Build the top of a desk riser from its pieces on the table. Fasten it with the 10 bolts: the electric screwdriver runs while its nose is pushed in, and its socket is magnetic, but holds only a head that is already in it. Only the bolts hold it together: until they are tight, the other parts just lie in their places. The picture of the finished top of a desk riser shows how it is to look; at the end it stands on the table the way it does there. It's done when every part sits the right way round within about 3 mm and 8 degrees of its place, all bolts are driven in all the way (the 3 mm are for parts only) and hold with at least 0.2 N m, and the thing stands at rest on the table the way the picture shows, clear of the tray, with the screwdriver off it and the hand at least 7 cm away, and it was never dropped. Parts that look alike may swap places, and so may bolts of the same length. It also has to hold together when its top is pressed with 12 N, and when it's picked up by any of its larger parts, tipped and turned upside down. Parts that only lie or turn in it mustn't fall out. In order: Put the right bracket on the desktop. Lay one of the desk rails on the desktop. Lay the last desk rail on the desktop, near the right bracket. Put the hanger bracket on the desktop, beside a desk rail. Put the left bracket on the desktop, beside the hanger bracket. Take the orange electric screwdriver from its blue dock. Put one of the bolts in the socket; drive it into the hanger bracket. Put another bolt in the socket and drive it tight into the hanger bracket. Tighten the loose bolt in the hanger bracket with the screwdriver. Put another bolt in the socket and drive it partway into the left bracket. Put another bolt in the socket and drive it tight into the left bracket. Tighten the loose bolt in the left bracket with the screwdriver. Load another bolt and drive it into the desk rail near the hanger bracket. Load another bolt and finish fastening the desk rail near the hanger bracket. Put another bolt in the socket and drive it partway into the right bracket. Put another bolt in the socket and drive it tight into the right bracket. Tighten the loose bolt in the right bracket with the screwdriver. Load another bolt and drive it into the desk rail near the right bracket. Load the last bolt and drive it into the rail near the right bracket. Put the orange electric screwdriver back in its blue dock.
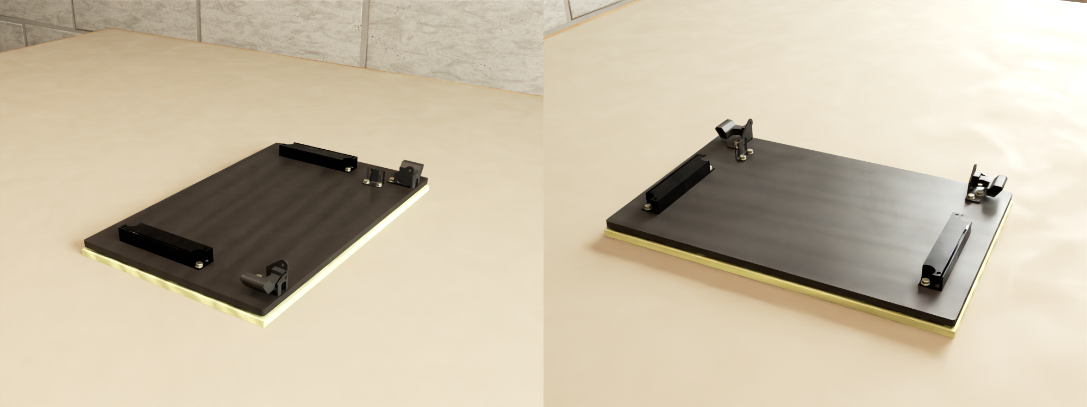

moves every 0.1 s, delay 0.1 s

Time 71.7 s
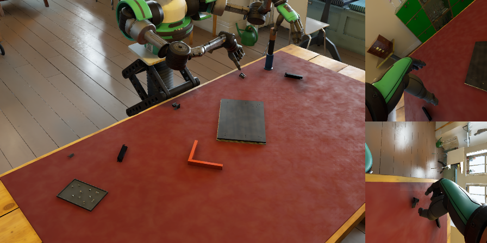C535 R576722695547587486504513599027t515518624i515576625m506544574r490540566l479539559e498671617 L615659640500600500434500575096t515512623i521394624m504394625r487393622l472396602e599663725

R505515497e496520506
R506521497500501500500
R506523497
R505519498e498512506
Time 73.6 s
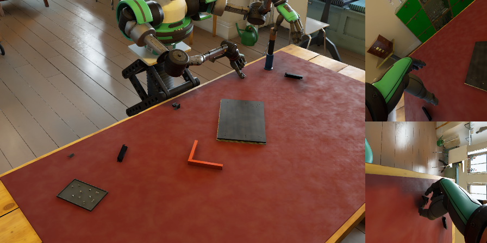C535 R579733693547587486505513599024t515520624i515574626m506544574r490540566l479539559e496681621 L615659640500600500434500575096t515512623i521394624m504394625r487393622l472396602e599663725

Rt500504500i500495500
Ri500495500
Rt499505500i500494500
Ri500494500
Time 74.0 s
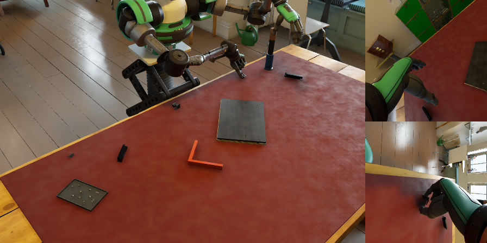C535 R579733693547587486505513599017t515524624i515569626m506544574r490540566l479539559e496681621 L615659640500600500434500575096t515512623i521394624m504394625r487393622l472396602e599663725

Rt499500500i501498500
Rt501504499i501494499m500500499r500500499l500500499
Rt501507498i501492498m500500497r500500497l501500497
Ri501493498
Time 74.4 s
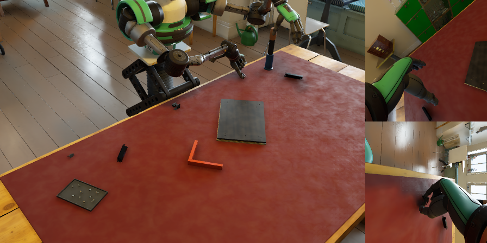C535 R580733693547587486505513599016t515525625i515567626m506544574r490540566l478539559e496681621 L615659640500600500434500575096t515512623i521394624m504394625r487393622l472396602e599663725

Rt501509498i501491498m500500497r500500497
R500499500i501492498m500500497r500500497l500500498
R500497500m500500497l500500498
Rm500500497r500500497l500500498
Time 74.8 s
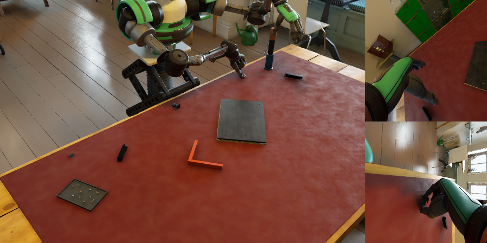C535 R580733693547587486505513599015t515525624i515567626m506544570r490540562l479539556e496681621 L615659640500600500434500575096t515512623i521394624m504394625r487393622l472396602e599663725

Rm500500497l500501498
Rm500500497r500501498
Rl500501498
Rm500501498r500501499
Rr500501499l500501499
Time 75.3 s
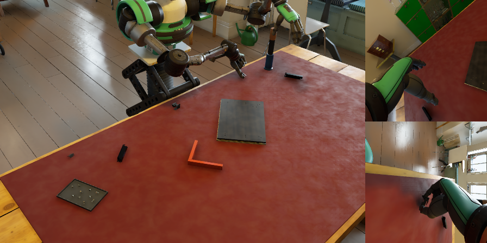C535 R580733693547587486505513599015t515525624i515567625m506544565r490541558l478541552e496681621 L615659640500600500434500575096t515512623i521394624m504394625r487393622l472396602e599663725

hold
Rr499501499
Rr499501499
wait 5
R499500500502500497500
R497500499505500492500
R496501498507500488500
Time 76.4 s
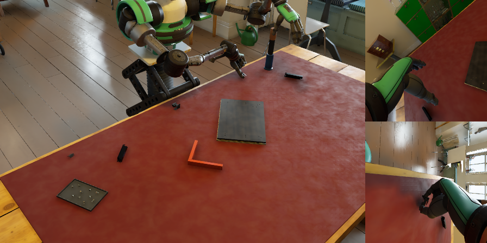C535 R580733693550586487505511599015t515525624i515567625m506545564r490542557l478541552e496681621 L615659640500600500434500575096t515512623i521394624m504394625r487393622l472396602e599663725

R496501498509499485500
R496502499510499484500
R496503499510499483500
R497503499509500485500
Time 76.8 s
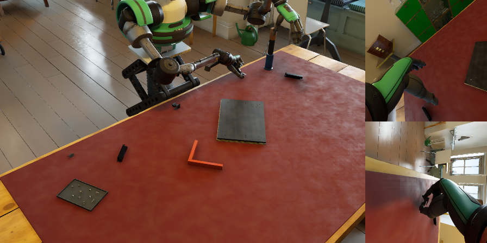C535 R579733693567574498506497600015t515525624i515567625m506545564r490542557l478541552e486688616 L615659640500600500434500575096t515512623i521394624m504394625r487393622l472396602e599663725

R498503499507500488500
R499502500504499492500
R499501500
hold
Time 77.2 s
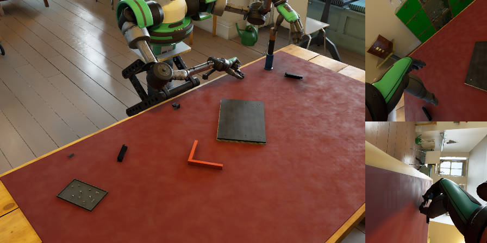C535 R578734693577563505504488599015t515525624i515566625m506545564r490542557l478541552e478692614 L615659640500600500434500575096t515512623i521394624m504394625r487393622l472396602e599663725

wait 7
Rt501507499i501493499
R500500500t501506499i501494499m500500501
R500501500t501505499i501495499r500500501l500500501
Rt500502499i500498499
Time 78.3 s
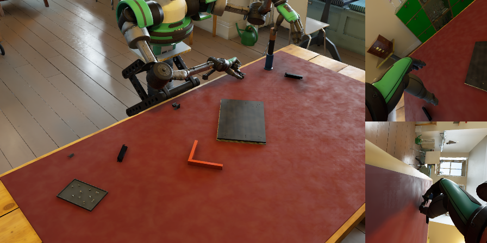C535 R578734693577563505504488599015t516525624i515567626m506545564r490542557l478541552e478692614 L615659640500600500434500575096t515512623i521394624m504394625r487393622l472396602e599663725

Rt499500500i500500499m500500499r500500499l500500499
Rt500499500i500501500m500500499r500500499l500500499
Rt500498500i500501500
Rt500498500i500502500
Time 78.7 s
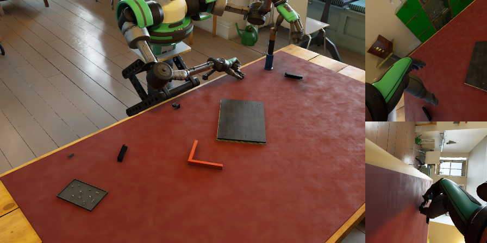C535 R578734693577563505504488599017t515524624i515568625m506545564r490542557l478541552e478692614 L615659640500600500434500575096t515512623i521394624m504394625r487393622l472396602e599663725

Rt500495500i500505500m500500501r500500501l501500501
Rt500493500i500506500m500499505r500499504l500500503
Rt500493500m500499507l501498505
Rm500499507l500499503
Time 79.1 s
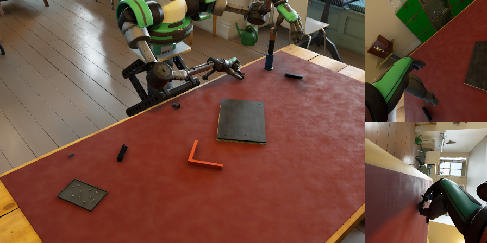C535 R578734693577563505504488599023t515520624i515573625m506544566r490541559l478541553e478692614 L615659640500600500434500575096t515512623i521394624m504394625r487393622l472396602e599663725

Rt501497500m500500505r500500502
R498496500r500500502l500500502
R496490500
R493484500t500502500m500500501r500500502
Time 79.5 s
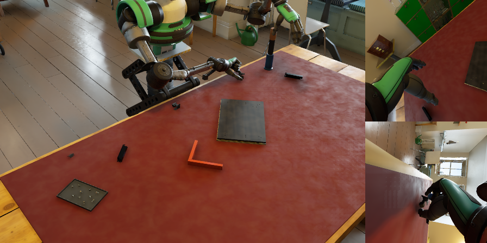C535 R578734693577563505504488599028t515516624i515575625m506543573r490541562l478540556e478692614 L615659640500600500434500575096t515512623i521394624m504394625r487393622l472396602e599663725

R491481500t500503500r500500502l501500501
R492482500t500503500r500500502
R494487500t500502500l500500501
R497492499r500499501l500499501
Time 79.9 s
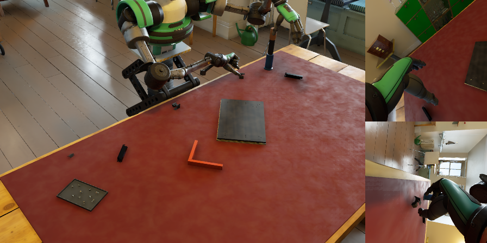C535 R574726693577563505503488599026t515518624i515575625m506543574r490541565l479540558e475692611 L615659640500600500434500575096t515512623i521394624m504394625r487393622l472396602e599663725

hold
hold
hold
hold
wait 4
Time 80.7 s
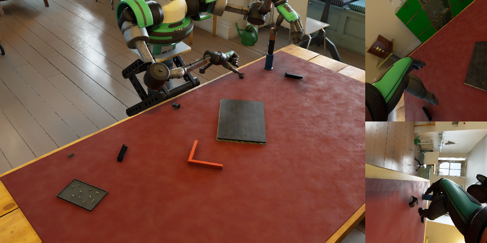C535 R574725693577563505504488599026t515518624i515575625m506543574r490540566l478539559e475692611 L615659640500600500434500575096t515512623i521394624m504394625r487393622l472396602e599663725

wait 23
Ri500499500
R500498500502503502500
R501495499505506505500t500504500i501495500m500500499
R502492499508510508500t500509499i501491499m500500497r500501498l501501498
R503489499509512509500t500512498i501488498r500500497
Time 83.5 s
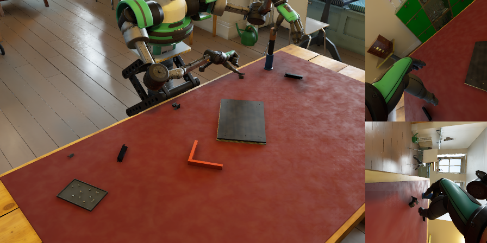C535 R574724692575567504510484598022t515520624i516572625m506543574r490540566l478539559e474693612 L615659640500600500434500575096t515512623i521394624m504394625r487393622l472396602e599663725

R503489499510513510500t501511498i501490498m500500497r500500497l501500497
R503488498510513510500t500496501i499505501m500500502r500500502l500500502
R503489498510513510500r500500502l500500502
R503489498510513511500l500500502
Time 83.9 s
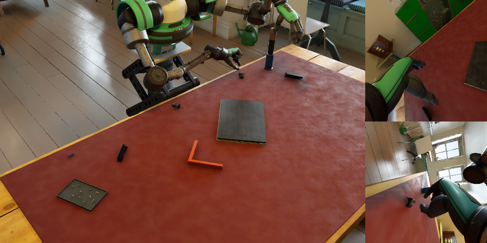C535 R575719692564577501531473591012t516527623i516566625m507543572r490540564l479539558e473698616 L615659640500600500434500575096t515512623i521394624m504394625r487393622l472396602e599663725

R503490498510513511500m500500501r500500501
R503490498510513510500
R503492498509513510500
R503493498509513510500
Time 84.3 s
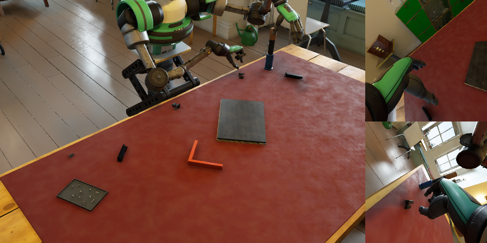C535 R576716691552586502551467579020t515522624i515571626m507543574r490540566l479539559e474702621 L615659640500600500434500575096t515512623i521394624m504394625r487393622l472396602e599663725

R503495498510513511500
R504496497510513511500
R504498498510513510500
R504499498510513510500
